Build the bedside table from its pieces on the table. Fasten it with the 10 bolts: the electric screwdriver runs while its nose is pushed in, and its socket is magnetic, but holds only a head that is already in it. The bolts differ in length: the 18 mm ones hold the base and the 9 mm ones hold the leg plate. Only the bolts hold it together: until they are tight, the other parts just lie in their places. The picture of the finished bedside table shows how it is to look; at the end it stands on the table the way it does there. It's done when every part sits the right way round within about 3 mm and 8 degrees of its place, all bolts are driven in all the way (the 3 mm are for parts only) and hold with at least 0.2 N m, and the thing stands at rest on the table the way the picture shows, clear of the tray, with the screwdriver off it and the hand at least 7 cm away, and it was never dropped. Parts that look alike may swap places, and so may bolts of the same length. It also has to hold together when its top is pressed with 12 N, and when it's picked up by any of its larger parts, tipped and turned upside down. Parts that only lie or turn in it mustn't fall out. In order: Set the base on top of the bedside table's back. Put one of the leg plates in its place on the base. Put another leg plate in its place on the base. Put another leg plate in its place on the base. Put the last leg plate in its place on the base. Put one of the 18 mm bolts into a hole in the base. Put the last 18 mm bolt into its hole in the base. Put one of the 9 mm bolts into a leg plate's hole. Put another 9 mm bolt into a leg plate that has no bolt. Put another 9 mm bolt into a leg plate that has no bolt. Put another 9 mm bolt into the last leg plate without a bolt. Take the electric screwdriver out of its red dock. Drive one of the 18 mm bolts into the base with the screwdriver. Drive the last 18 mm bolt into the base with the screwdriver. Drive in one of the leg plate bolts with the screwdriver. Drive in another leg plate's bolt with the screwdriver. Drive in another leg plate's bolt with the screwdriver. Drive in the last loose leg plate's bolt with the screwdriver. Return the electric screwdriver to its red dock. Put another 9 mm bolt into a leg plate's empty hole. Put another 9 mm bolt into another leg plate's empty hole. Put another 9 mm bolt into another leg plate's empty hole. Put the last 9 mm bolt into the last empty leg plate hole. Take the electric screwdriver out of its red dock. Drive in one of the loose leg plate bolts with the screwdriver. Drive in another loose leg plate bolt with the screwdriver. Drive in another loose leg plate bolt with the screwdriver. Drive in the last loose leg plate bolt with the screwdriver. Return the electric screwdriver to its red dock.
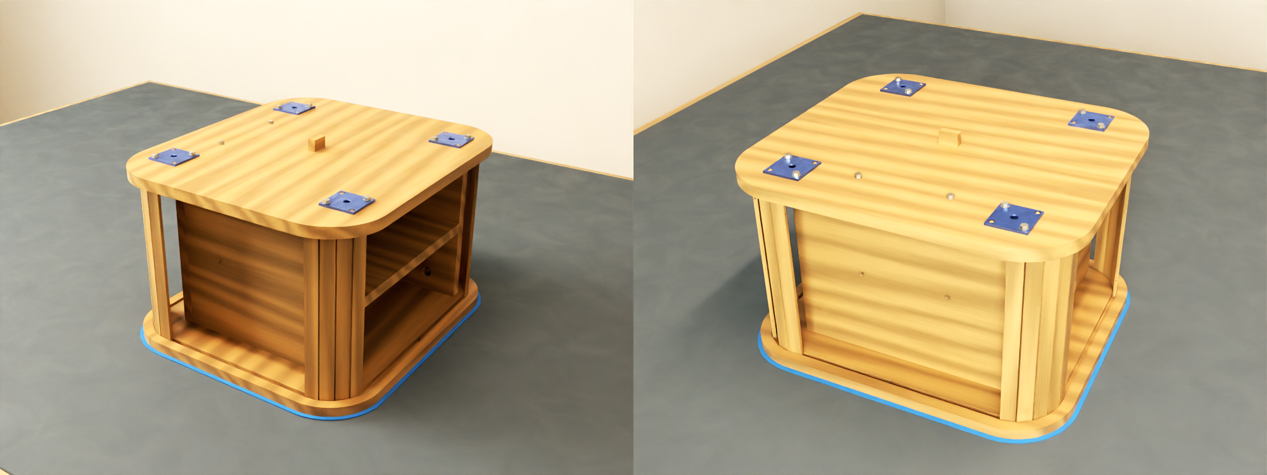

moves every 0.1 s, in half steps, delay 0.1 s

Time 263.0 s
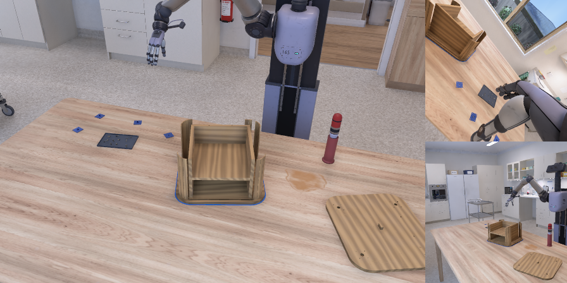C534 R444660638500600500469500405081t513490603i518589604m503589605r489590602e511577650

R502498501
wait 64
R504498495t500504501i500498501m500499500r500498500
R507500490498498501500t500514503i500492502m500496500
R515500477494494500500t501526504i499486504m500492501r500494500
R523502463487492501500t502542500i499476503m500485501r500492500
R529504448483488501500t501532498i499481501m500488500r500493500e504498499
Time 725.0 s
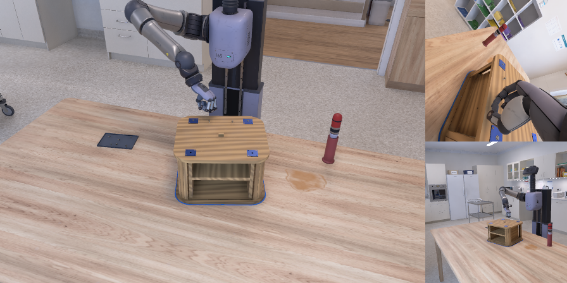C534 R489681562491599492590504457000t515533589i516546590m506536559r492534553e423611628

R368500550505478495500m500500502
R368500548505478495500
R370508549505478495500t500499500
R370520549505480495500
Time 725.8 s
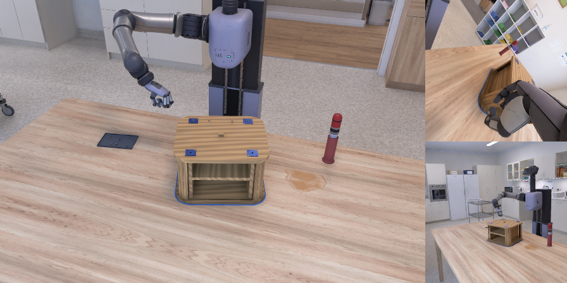C534 R448688577499600495597500478003t515528591i515551592m506536562r492534555e410626652

R409598535503486497500
R409600535503486497500
R411602535503486497500
R412602533502486499500
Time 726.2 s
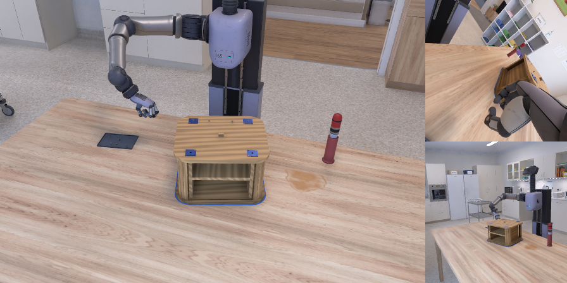C534 R434703582502600497599497485003t515528591i515551592m506536562r492534555e410633652

R414600532502486499500
R420594532502486499500
R432580529502488499500
R450560521
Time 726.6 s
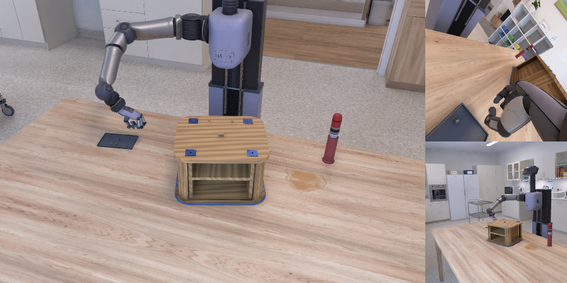C534 R420719587504600499600496493003t515528591i515551592m506536562r492534555e411639647

R469538514500494500500
hold
hold
hold
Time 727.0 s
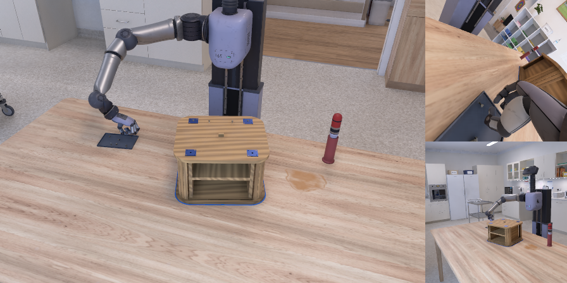C534 R415726589505600499600495496003t515528591i515551592m506536562r492534555e412642644

R500500500
hold
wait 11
R502504507501504498500
R503510513500510494500
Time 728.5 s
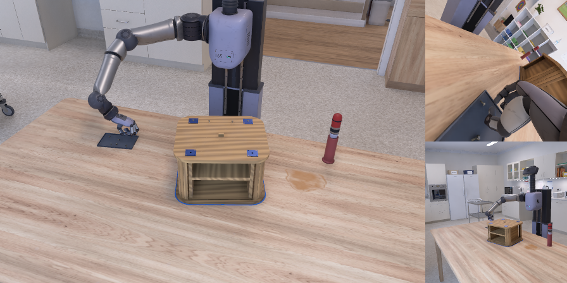C534 R415726590505600499600495495003t515528591i515551592m506536562r492534555e412642644

R503518518500514492500
R503520519500516492500
R504520516500514494500
R503516511
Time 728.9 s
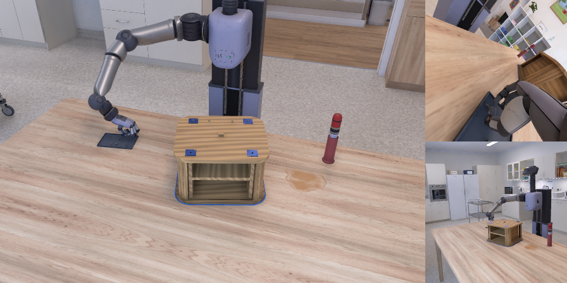C534 R415729592510600499599490487003t515528591i515551592m506536562r492534555e411644647

R504514507
R501512502
hold
R502504501
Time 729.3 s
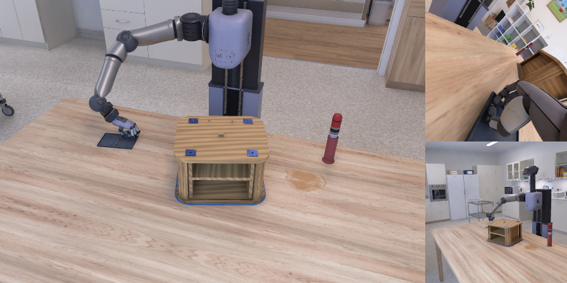C534 R415731593510599498599490486002t515529590i515551592m506536562r492534555e412645647

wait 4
Rt500498502
hold
hold
R502500501t500499501i500499500
Rt500502500i500497499m500500499r500500499
R502502501t500504499i500495498m500500497r500500497
R504502501
Rm500500497
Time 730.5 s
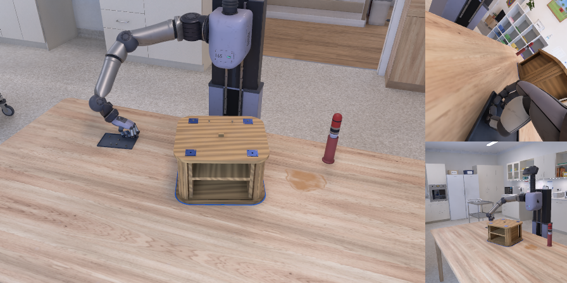C534 R415731593510599498599490486000t515531589i516547590m506536560r492534553e412645647

R504500501t500502499i500498499m500500497r500500498
Rt500502499i500498499r500500498
Rt500502500m500500497r500500498
Ri500499500r500500498
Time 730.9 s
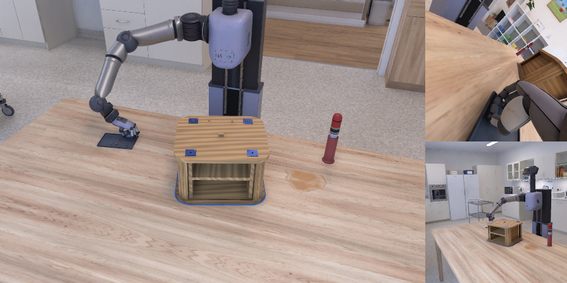C534 R415732593510599498599490486000t515533588i516545590m506536557r492534551e412645647

Rt500502500i500498500m500500497r500500498
Rr500501498
Rt500502499i500497499m500501498r500501498
Rt501503499
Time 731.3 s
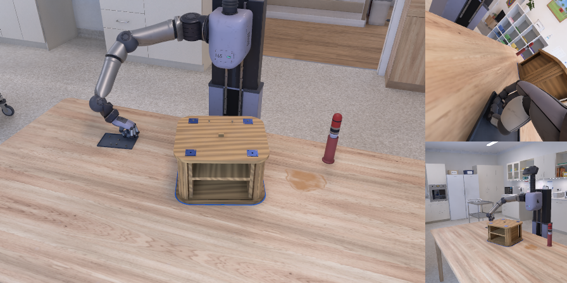C534 R415731593510599498599490486000t515534589i516545590m506536554r492535548e412645647

Rr500501499
Rm500501499
hold
R502500499
Rt500503499
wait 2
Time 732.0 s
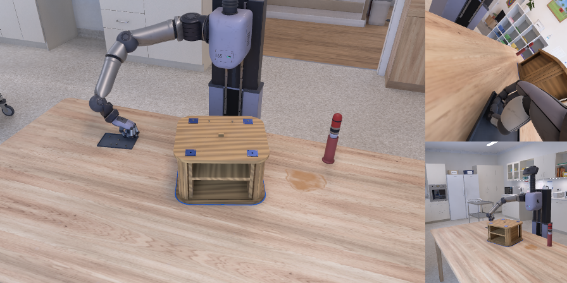C534 R415731593510599498599490486000t515534589i516545590m506538553r492536547e412645647

hold
R502498499
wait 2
Ri501496499
R502496501
R502494501
R502492501t500504498
